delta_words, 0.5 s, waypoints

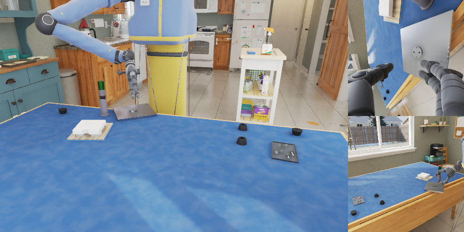R -226 407 1375, 22 68 -70, -12 73 67, 63, tips 0 -44 177, 15 42 178, -15 42 178. Base. Camera 522, 0 38 93, 100 0 0

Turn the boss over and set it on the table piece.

R right 1 down 5 away 40 tipnear 9 ccw 2 tipright 1 close 28t500504500i500497500m500497500 B500500500
